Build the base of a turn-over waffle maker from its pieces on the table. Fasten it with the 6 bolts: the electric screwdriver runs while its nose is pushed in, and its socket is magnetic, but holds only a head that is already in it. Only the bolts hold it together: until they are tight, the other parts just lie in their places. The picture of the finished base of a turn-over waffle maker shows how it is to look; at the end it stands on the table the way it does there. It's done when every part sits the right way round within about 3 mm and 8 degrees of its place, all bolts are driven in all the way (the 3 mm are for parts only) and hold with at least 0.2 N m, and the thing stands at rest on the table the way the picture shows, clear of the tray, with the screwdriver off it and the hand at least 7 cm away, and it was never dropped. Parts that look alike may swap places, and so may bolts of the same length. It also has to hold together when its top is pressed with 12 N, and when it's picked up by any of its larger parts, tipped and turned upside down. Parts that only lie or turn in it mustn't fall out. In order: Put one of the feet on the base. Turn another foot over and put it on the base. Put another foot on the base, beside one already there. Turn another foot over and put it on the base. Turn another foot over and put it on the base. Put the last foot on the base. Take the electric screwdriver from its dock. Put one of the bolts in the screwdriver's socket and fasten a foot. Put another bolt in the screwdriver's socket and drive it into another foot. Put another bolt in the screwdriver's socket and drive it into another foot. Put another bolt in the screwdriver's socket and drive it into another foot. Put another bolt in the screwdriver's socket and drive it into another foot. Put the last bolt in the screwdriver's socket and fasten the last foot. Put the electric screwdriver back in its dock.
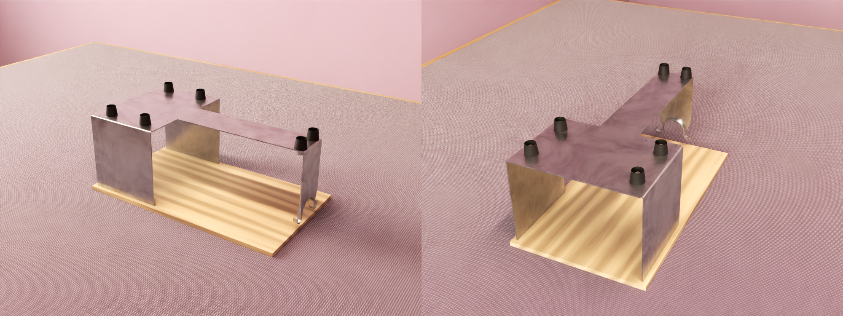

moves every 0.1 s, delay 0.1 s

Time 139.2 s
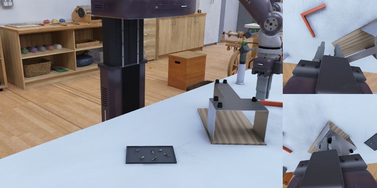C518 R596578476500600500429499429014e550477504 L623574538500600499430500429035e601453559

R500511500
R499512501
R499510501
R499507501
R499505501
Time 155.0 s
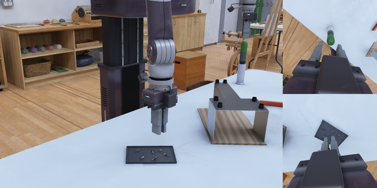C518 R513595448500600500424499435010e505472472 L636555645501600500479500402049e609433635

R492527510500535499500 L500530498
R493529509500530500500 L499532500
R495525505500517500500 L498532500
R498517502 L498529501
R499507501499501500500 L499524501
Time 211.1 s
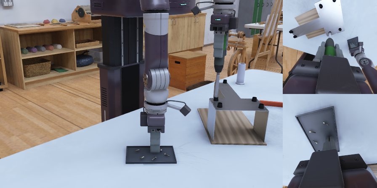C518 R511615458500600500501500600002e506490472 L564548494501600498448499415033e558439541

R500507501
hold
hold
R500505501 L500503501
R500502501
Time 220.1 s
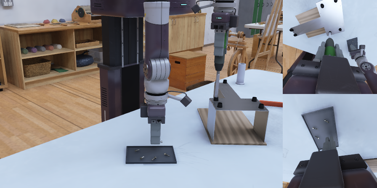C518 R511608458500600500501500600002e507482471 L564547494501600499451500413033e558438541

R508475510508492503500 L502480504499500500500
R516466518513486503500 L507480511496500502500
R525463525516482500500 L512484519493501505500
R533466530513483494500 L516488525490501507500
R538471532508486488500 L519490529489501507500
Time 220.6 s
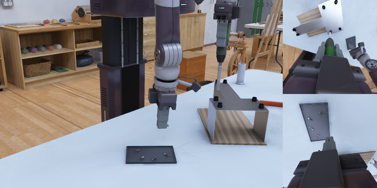C518 R517595464496599515482484597001e513471473 L567539498497600494451493413033e561430547

R539474533506488484500 L520492531489500507500
R540475532505488482500 L520494531489500507500
R541476532503489481500 L521495532488501507500
R542478532502489481500 L521495532488501507500
R543480533502489480500 L521495531488501507500e528498525
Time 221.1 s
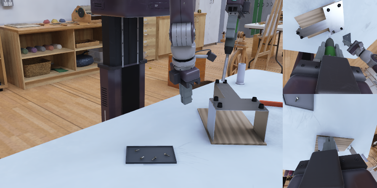C518 R539581481517595526455484588001e521459480 L578536513484595473452468418032e573421560

R544482534501489480500 L521495531487501507500
R544485535500489480500 L521495530487501506500
R544488535499490481500e517503519 L520496530488501506500
R544490534499491481500 L517497528489501506500
R541491532498491481500 L514499522491500505500
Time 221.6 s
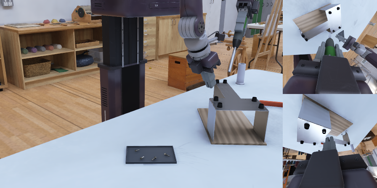C518 R563573499542585532436503577001e528456491 L590534530471583452457444429032e588422575

R533493525498493484500 L508504512493500504500
R523495518499495488500 L502508504496501503500
R511497509 L499505500498501501500
R502499503
R498499501500500499500
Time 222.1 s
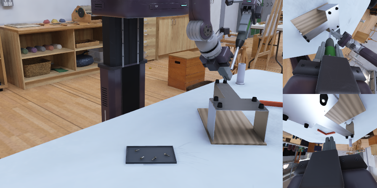C518 R578570510557575535430521569001e534459499 L595536536465575443461433436033e597427580

R499499501
hold
hold
hold
hold
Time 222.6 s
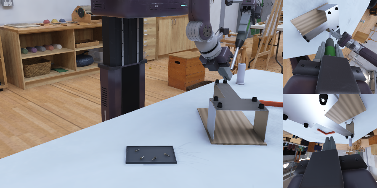C518 R578570510557574535431521569001e534460499 L595536536465575443461433436033e597427580

hold
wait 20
L498499499
L497501497
R498498501 L497502497
L497501498
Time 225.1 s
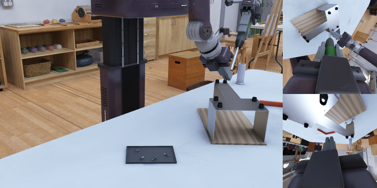C518 R578570510557574535431521569001e534460499 L594537535465575443461433436033e597428580

R499499500 L497501499
L498501499
L498500499
L498500499
hold
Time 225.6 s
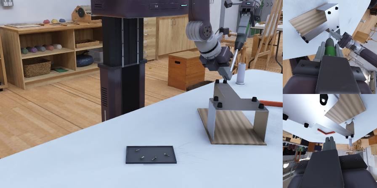C518 R578570510557574535431521569001e534460499 L593538534465575443461434436033e597429578

hold
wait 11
L498501499
L498501498
L497502498
hold
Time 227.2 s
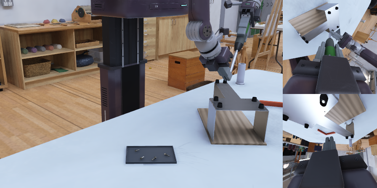C518 R578571510557575535431521569001e534460499 L593539533465575444461434436033e597429578

hold
L498500499
hold
L499499500
L499497501
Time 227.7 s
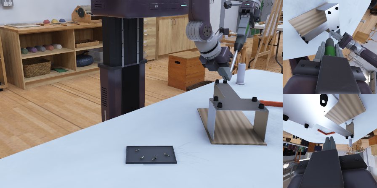C518 R578571510557575535431521569001e534460499 L593539533465575443461434436033e597430578

L499496501
L499497501
hold
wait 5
L499498501499500501500
hold
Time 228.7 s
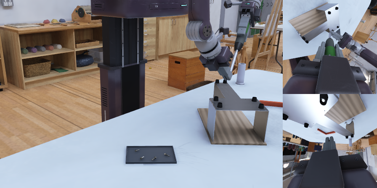C518 R578570510557574535431521569001e534460499 L593539533466575443461434436033e597429578

hold
L499498500499500500500
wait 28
L499497501
hold
hold
hold
hold
hold
hold
hold
hold
hold
hold
hold
hold
hold
hold
hold
hold
hold
hold
hold
hold
hold
hold
hold
R499500501500500500514
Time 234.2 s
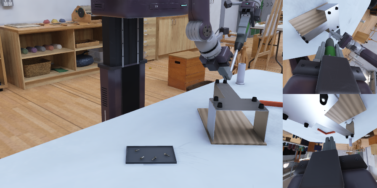C518 R578570510557574535431521569001e534460499 L593539533466575443461434436033e597429578

R499500501500500500508
hold
hold
hold
hold
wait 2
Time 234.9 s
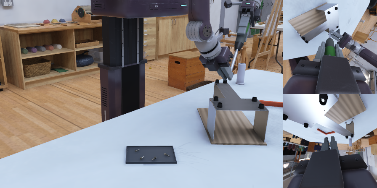C518 R578570510557574535431521569009e534460499 L593538533465574443461433437033e597429578

hold
hold
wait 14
R498499499
R490497493498498500500 L500496499502500499500
R481496486495495499500 L502494496504500498500
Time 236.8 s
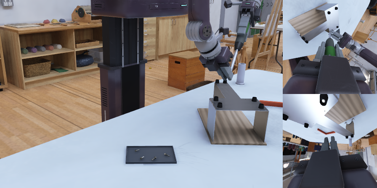C518 R578570509557574535430521569009e534460499 L593538533465575443461433436033e597429578

R473501479487484497500 L502494492505500497500
R468508475479472496500 L501495489505500496500
R466512474475465495500 L500497483507500495500
R466514475475462495500 L501498477509500494500
R466515476476461496500 L501499475510500493500
